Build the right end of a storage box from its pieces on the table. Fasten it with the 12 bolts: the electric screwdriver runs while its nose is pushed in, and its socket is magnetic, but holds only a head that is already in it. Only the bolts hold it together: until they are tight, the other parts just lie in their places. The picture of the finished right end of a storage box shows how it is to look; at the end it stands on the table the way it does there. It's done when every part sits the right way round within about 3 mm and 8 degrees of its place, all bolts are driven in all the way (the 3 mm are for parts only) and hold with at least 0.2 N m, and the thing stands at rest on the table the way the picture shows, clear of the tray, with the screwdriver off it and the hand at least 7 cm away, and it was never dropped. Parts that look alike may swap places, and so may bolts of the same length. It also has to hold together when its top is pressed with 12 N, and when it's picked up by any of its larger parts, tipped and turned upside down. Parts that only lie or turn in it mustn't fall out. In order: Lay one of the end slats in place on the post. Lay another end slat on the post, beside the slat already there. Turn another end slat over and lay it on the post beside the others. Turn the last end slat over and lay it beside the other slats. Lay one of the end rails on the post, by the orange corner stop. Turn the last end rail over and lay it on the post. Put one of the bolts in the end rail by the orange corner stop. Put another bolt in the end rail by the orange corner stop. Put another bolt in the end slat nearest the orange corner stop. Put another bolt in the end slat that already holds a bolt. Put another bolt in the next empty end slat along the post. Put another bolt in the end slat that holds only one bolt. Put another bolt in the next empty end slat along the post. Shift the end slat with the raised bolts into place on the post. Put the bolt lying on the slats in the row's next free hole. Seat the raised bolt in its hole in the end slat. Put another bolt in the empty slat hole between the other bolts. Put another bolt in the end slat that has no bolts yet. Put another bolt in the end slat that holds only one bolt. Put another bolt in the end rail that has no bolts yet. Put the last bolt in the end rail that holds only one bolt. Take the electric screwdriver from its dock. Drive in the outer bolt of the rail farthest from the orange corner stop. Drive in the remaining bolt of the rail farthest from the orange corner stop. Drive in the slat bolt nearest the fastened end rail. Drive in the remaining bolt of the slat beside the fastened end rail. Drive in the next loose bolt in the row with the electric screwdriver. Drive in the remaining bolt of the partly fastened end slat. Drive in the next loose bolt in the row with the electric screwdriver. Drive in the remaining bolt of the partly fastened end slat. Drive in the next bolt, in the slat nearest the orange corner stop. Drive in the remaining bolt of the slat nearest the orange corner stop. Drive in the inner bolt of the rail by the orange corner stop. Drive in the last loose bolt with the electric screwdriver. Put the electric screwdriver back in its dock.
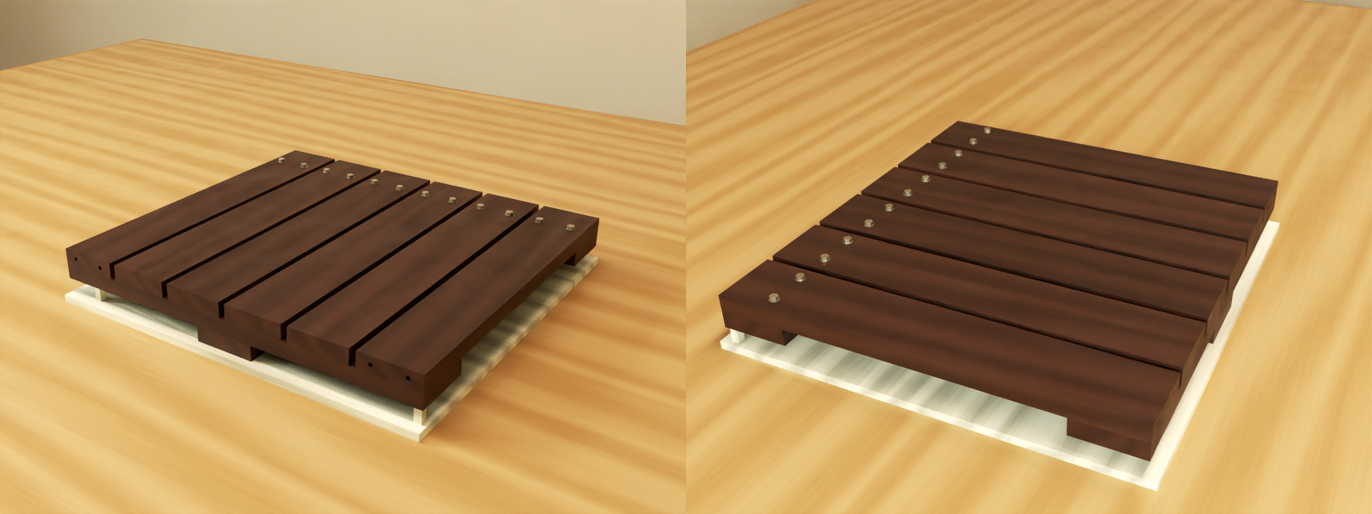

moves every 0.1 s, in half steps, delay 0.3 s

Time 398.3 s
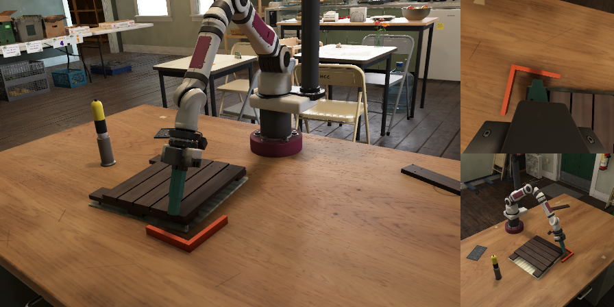C523 R463616446480591464413500549000

R503498506
R505500507
R504502509
R506502510
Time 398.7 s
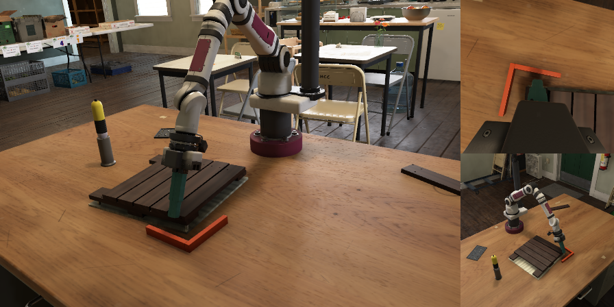C523 R463616447479591463413500549000

R504504509
R503504506503500499500
R501500503
R500494500
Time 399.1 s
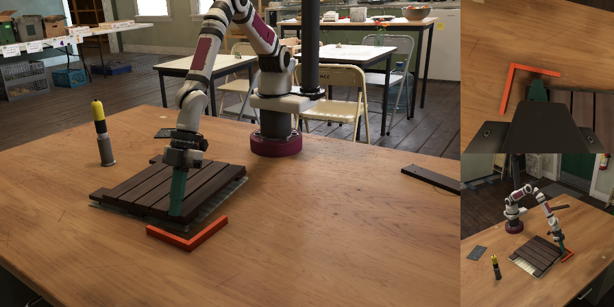C523 R464616447479590463413500549000

R500488500
R500488500
R500492500
hold
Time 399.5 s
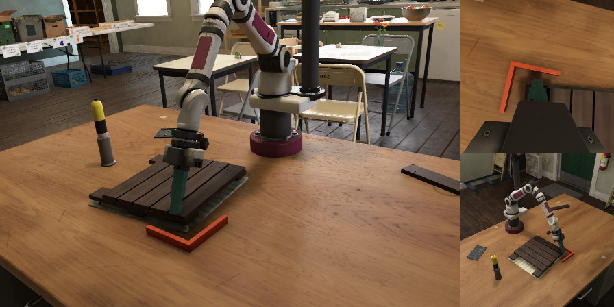C523 R464615448479591463413500549000

hold
hold
hold
hold
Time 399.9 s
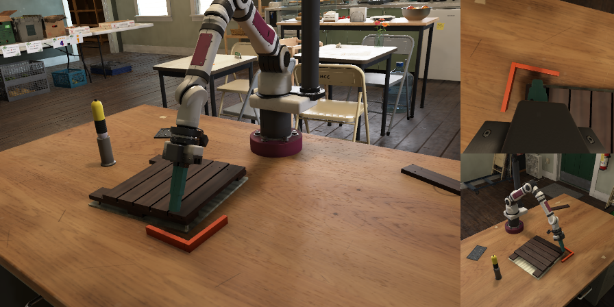C523 R464614448479591464413500549000

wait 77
R500496500
R500486500
R498482499
R497488494
R497500489
R498512492
R499518497
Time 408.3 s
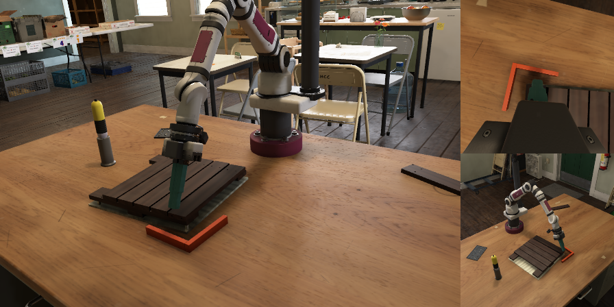C523 R464611447479591464413500549000

hold
hold
R500500500
hold
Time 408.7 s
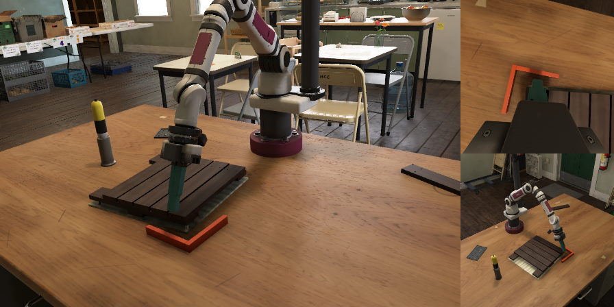C523 R463613446479591464413500549000

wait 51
R500504500
R500512500
R498516499
R498514499
R500508500
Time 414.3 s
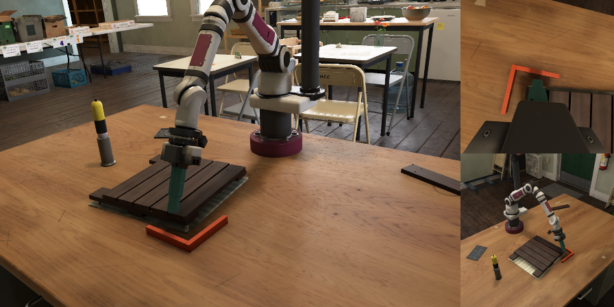C523 R463614446479591463413500549000

R502502501
R504500505
R503500506
R503502506
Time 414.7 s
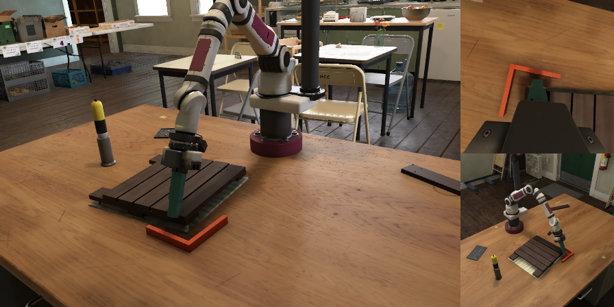C523 R463617446479591464413500549000

R505502507
R507502508
hold
R503502506
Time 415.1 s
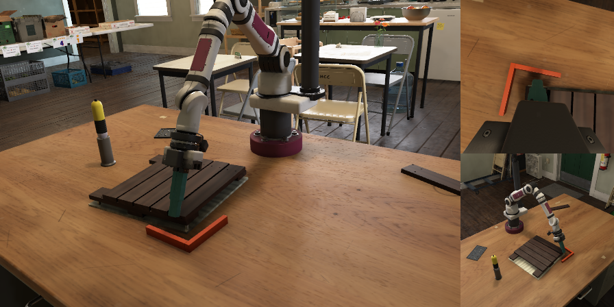C523 R463616447479590463413500549000

R502496505
R501492503
R502486501
R502488501
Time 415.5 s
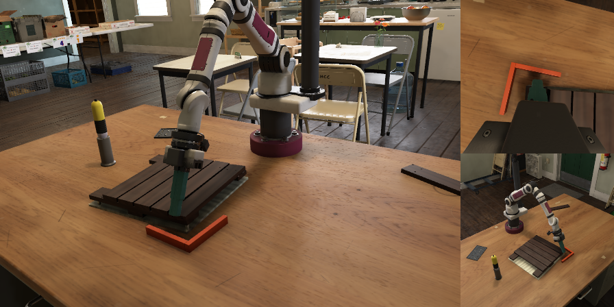C523 R464616447479590463413500549000

hold
hold
hold
hold
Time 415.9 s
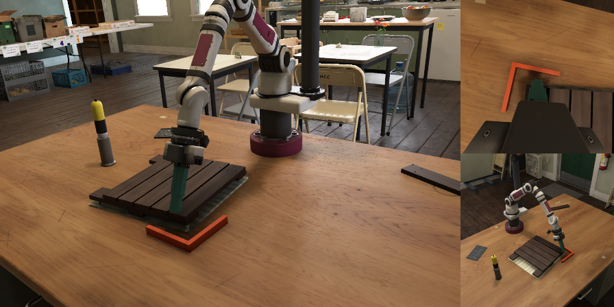C523 R464614448479591463413500549000

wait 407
R500492500
R500482500502500501540
R508478514511500501540
R518478533520500505540
R532480554528502507540
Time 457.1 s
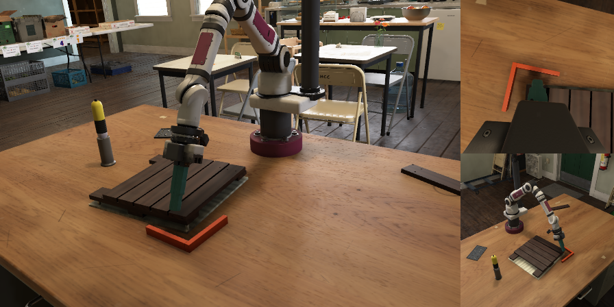C523 R464612448479591464413499549000

R538486572533504507540
R545498580536504506500
R547508584537504507500
R545516583536506509500
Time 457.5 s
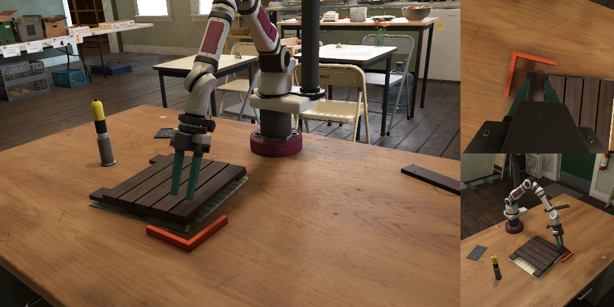C523 R470608457475595480413488549045

R545520580536508509500
R536526566533508507500
R526532549528506507500
R514534528519504504500
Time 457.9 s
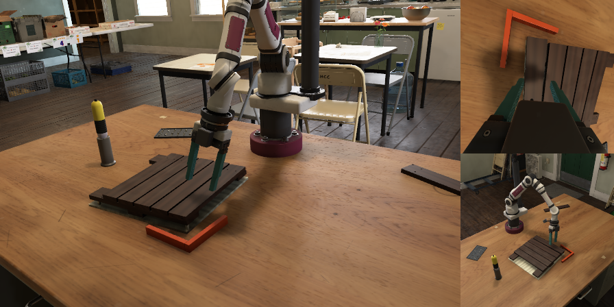C523 R479611474469595504417471547056

R505530512509502500500
R500520504503502499500
hold
hold
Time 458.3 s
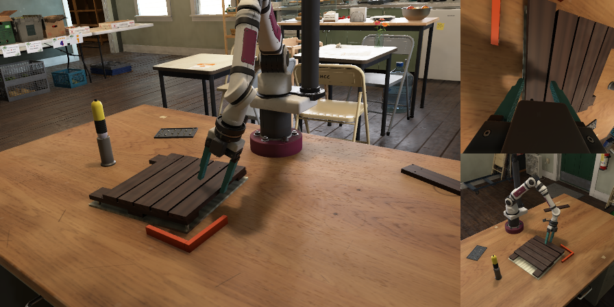C523 R482617481467593518419462545056

hold
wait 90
R500504500
R501510498
R501512498
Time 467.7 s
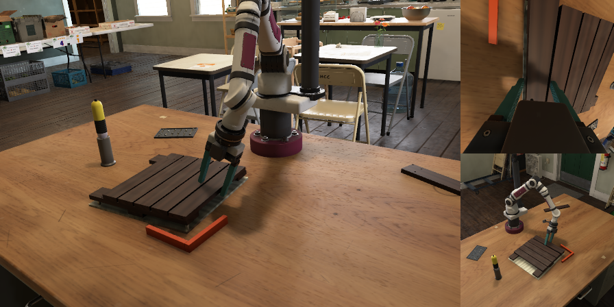C523 R482618481467593518419462545056

R502510501
R502506501
R504504497
R505502496
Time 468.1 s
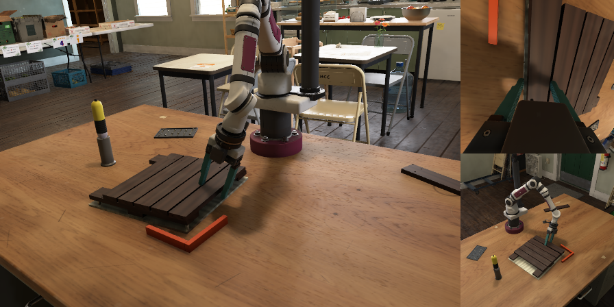C523 R483620481467593518419462545056

R505502496
R506502497
R506502497
R506502497
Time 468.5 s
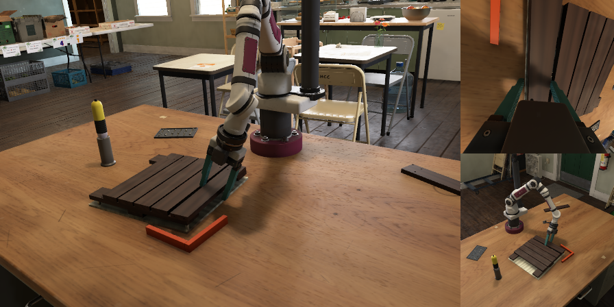C523 R483621480467593518419462545056

R507502495
hold
hold
hold
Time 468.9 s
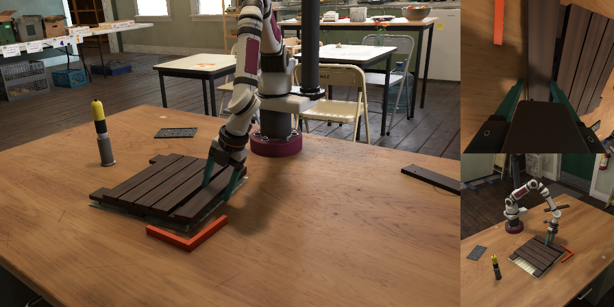C523 R485621479467593518419462545057

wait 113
R500500500499500497500
R498498499495498493500
R501496498491496483500
R501494498488494477500
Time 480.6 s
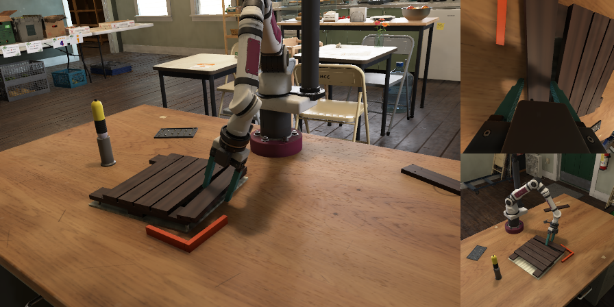C523 R485621479467593518419463545056

R501494498488494473500
R501494498486494472500
R501494498485494473500
R498494499486494476500
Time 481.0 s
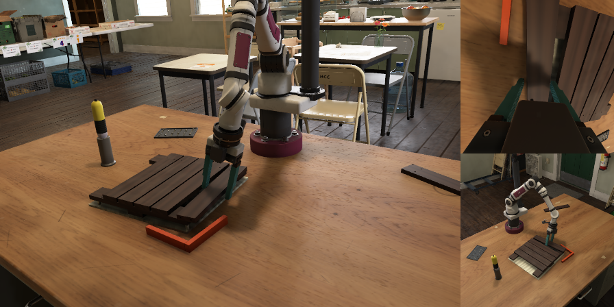C523 R485620479481598510413478544056

R498498499492496482500
R498502499496498491500
R500504500497500496500
hold
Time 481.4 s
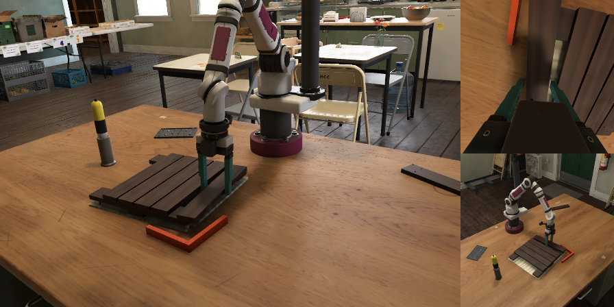C523 R485619479497600500409497542056

hold
R499500502500500500460
R499500502500500500460
R500500500500500500460
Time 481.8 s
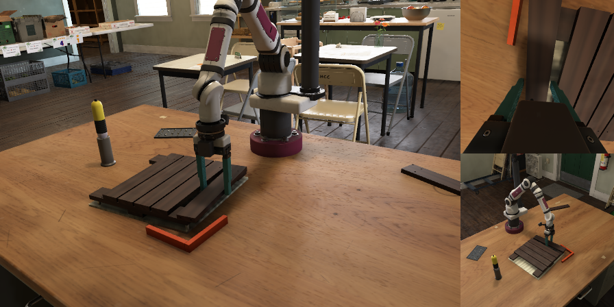C523 R485619479499600499409499542056

R500500500500500500460
R500500500500500500490
R500500500500500500490
R500500500500500500490
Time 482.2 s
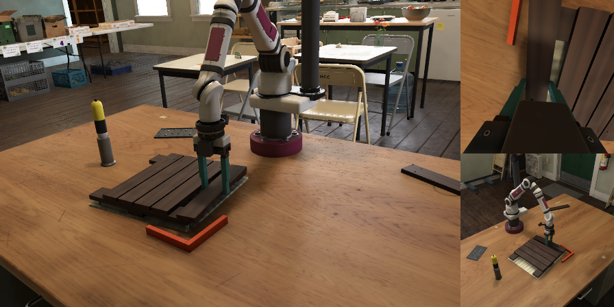C523 R485619479499600499409499542047

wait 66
R500498500
R500496500
R500490500
R500486500
R500484500502500501500
R496486503505502507500
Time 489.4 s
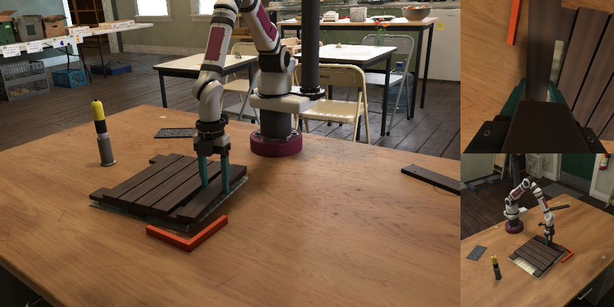C523 R485619479499600499409499542047

R494492506508506514500
R491500511512508520500
R489504512512510523500
R491504509512508520500
